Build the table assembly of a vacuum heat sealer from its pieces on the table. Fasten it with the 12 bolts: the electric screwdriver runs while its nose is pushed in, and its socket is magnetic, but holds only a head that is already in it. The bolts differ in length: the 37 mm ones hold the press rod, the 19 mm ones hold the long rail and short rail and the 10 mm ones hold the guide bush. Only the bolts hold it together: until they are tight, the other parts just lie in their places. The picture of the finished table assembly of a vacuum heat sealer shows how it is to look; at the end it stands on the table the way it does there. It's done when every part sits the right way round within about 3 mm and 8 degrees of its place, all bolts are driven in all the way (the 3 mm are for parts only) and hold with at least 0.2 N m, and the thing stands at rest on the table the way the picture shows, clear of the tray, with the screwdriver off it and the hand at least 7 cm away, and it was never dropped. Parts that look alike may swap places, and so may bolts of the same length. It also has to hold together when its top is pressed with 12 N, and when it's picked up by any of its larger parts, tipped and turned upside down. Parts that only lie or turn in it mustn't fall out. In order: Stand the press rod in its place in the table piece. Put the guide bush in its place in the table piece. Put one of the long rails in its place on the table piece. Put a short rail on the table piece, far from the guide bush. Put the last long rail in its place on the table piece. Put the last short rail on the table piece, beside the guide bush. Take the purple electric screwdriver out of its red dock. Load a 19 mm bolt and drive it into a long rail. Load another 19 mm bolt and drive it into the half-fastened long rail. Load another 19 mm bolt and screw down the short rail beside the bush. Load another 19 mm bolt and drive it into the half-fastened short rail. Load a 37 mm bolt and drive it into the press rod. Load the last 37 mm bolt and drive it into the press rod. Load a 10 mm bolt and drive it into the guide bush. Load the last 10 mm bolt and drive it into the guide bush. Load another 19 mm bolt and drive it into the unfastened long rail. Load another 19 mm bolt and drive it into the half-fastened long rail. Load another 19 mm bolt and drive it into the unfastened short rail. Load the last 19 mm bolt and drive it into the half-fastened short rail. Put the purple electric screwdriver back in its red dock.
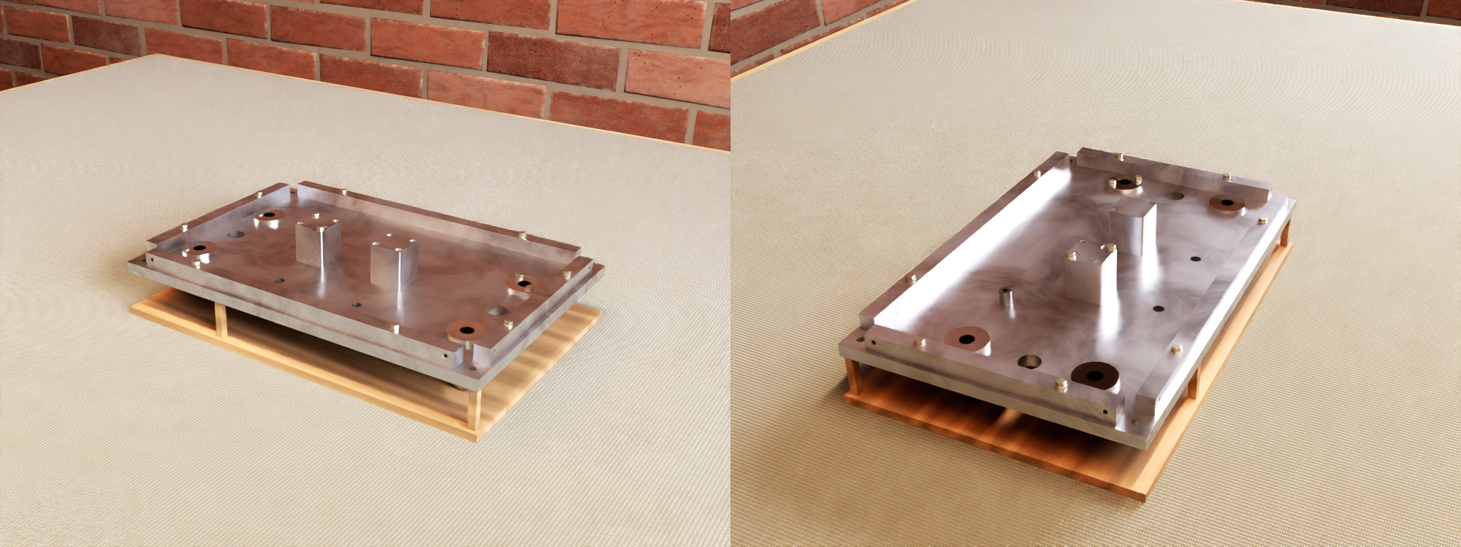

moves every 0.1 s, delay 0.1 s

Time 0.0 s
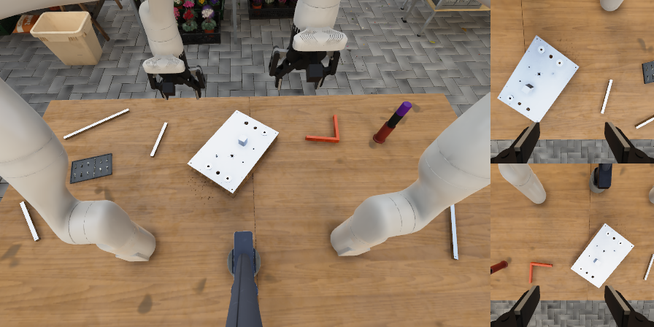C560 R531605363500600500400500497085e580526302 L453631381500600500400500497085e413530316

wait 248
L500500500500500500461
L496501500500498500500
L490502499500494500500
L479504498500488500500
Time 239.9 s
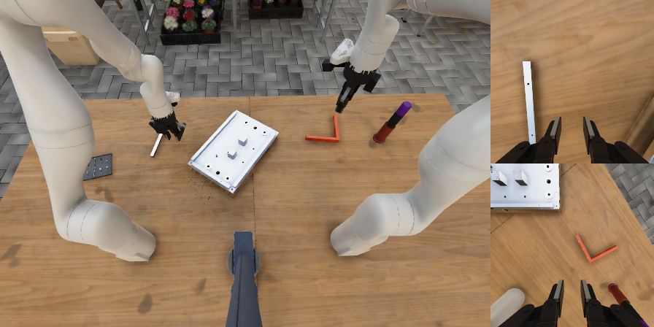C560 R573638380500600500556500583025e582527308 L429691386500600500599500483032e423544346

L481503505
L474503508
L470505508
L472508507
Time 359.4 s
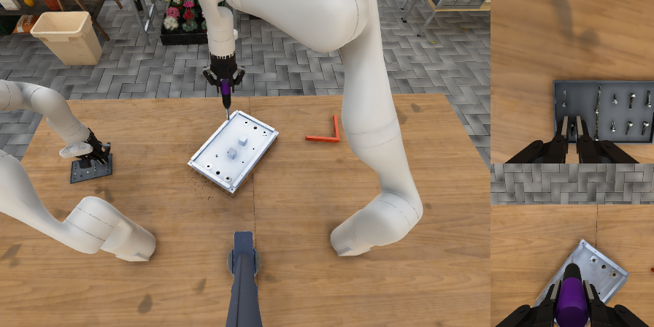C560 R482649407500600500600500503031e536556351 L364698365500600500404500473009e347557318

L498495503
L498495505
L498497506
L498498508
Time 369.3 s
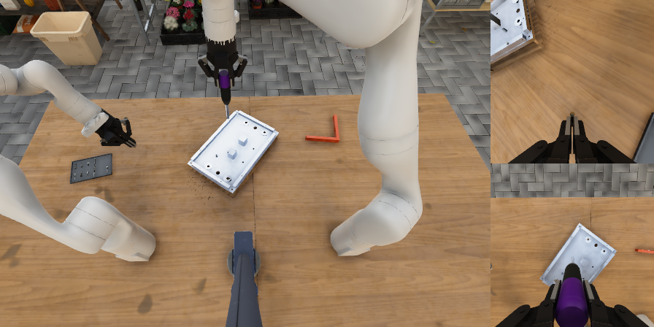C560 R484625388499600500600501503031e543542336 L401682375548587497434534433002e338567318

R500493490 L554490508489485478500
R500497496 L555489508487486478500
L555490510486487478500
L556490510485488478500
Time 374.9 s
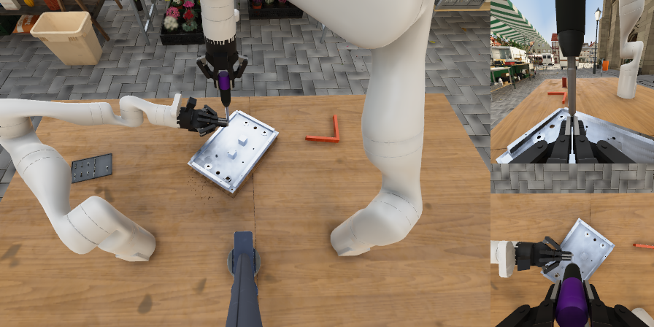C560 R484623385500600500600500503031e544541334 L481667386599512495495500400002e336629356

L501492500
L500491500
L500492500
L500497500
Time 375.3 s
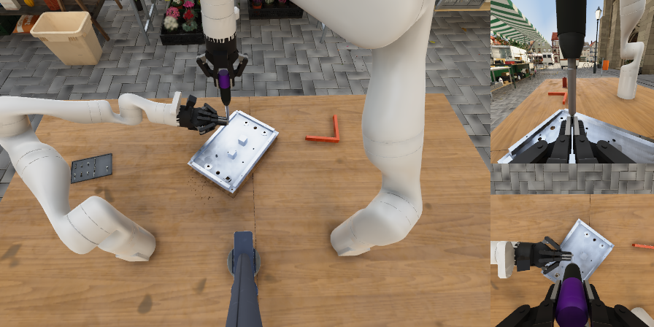C560 R484622385499600500600501503031e544541333 L481665386599512495495500400002e336627356

L500502500
L500504500
hold
hold
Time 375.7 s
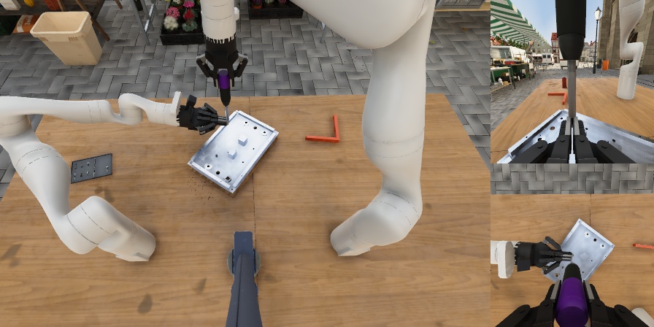C560 R484623385499600500600501503031e544541334 L481665386599511495494500400002e336629356

hold
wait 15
L500500500500500499514
L500500500500500499509
hold
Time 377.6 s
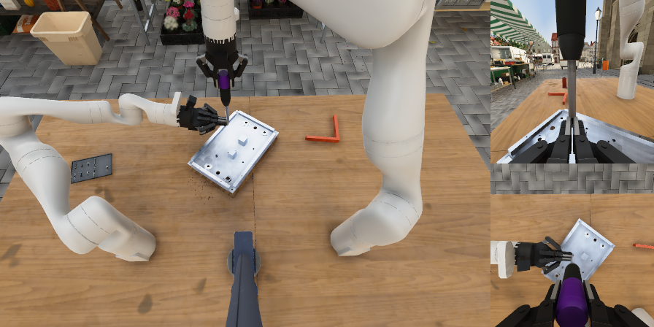C560 R484623385499600500600501503031e544541334 L481666386599511494494500400006e336629356

L499500501
hold
hold
hold
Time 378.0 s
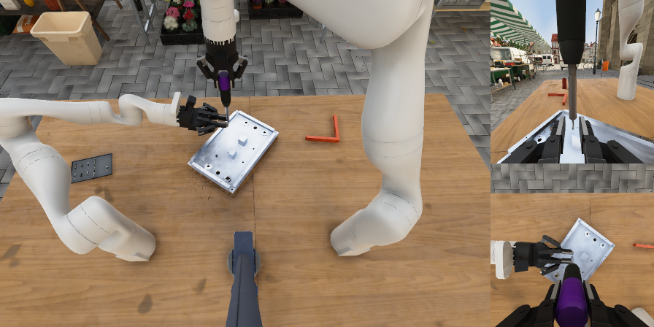C560 R484624385500600500600500503031e544542334 L481665386599511495495500400020e336629356

hold
hold
L499500500
L498500500
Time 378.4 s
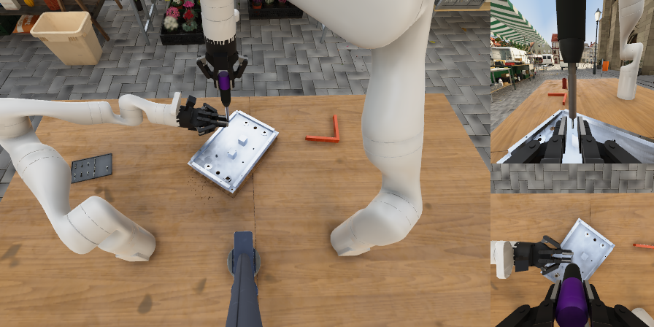C560 R484623385500600500600500503031e544541334 L481666386599511495494500400015e336629356

L490499500500500501500
L481499500
R500500501 L470500500496499503500
R502501502 L462503498492499506503
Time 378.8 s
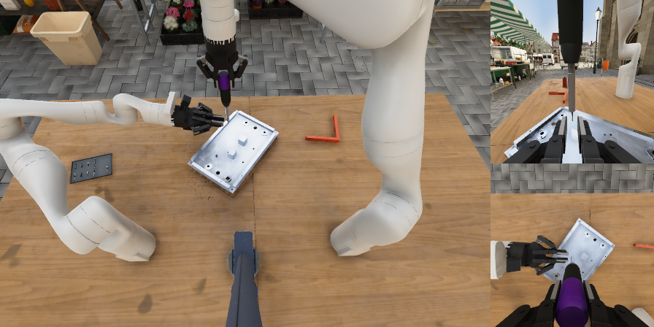C560 R484623386500600500600501503031e544541334 L474666385599513495495498400015e333625351

R506504508 L455505495487498511500
R511507517 L452508490482496515500e498431475
R516511527 L450510487478493518495
R521515536 L448512486475491521500
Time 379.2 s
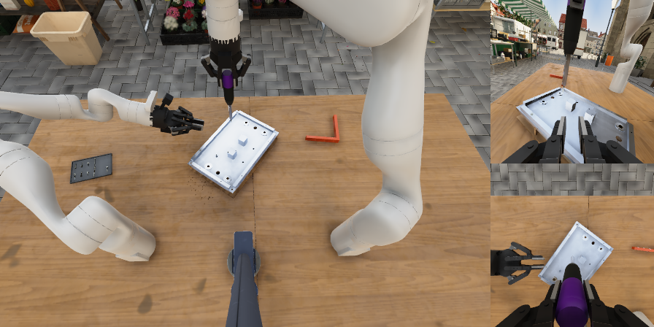C560 R488627392500600500600500503031e545543337 L453668382595531496505474404018e330599340

R523518539 L448512485475489522500
R524519539 L448512484476487522500
R520518532 L447512484477485521500
R516520525 L446513485478484521500
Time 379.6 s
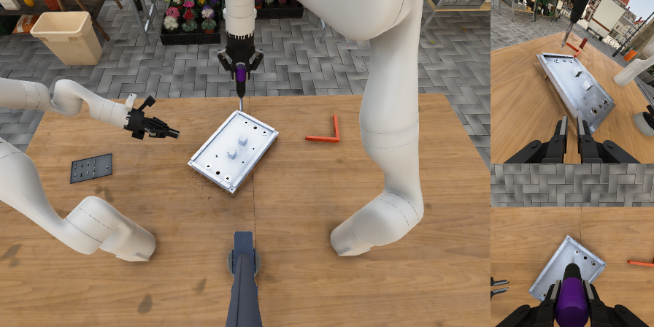C560 R498635408500600499600500503031e547547347 L431674375582557498534448422012e341570330

R509519515 L447513485479482522500
R505516508501500500500 L448512485480480522500
R501510503 L448511484482479521500
R500506501 L447511484484478521500
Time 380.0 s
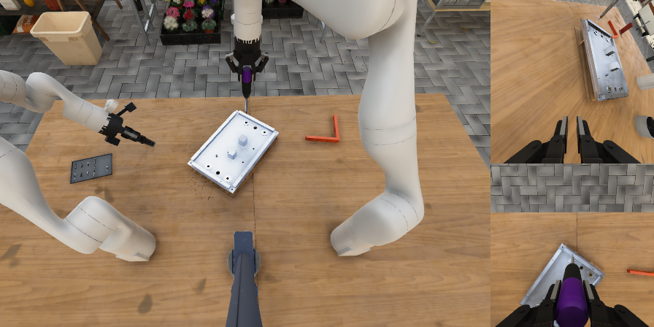C560 R500642412499600500600501503031e547549350 L409678369563578499569444453013e356552324

L447510485486476521500
L446510485487475522500
L446510485489474521500
L446510486491474521500
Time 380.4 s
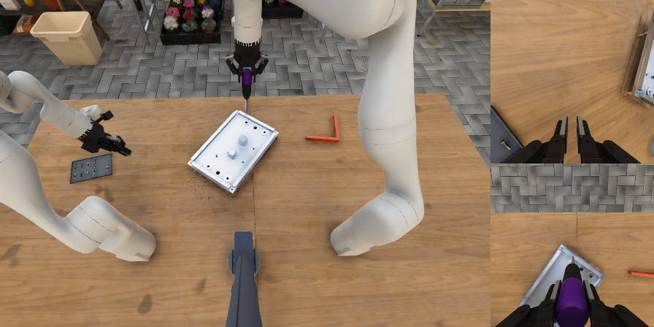C560 R500643412499600500600501503031e547549350 L387683362538593502592463492013e370542321

R500499500 L451512487494476519500
L459516489496479516500
L471518492497485512500
L483518496499491508500
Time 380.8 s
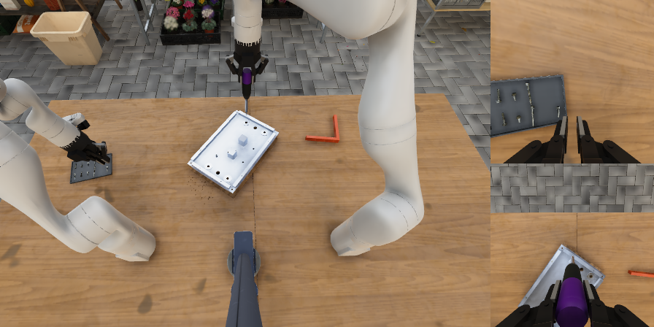C560 R500643412499600500600501503031e547549350 L369689357516599503596483524013e375541323

L493516498
L497512498499499502500
L500506500
L501502500500500501500
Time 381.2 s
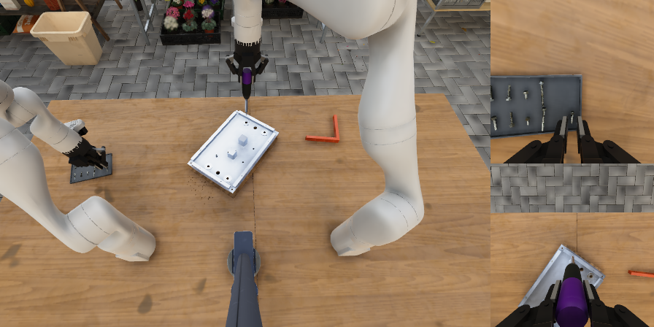C560 R500643412499600500600501503031e547549350 L368694357513599503595487527013e374543327

hold
L500500500
hold
hold
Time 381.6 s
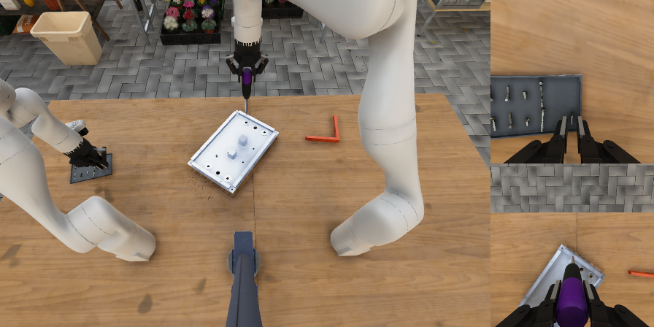C560 R500643412499600500600501503031e547549350 L368694357512599503595487527013e374543327

hold
hold
hold
hold
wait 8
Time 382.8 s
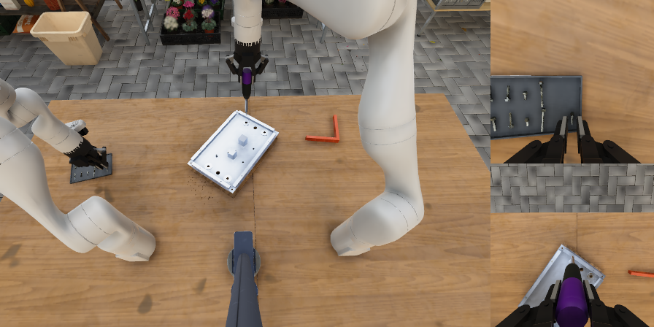C560 R500643412499600500600501503031e547549350 L368694357512599503595487527013e374543327

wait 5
R500500500
R499501499
R500502499
R500502500
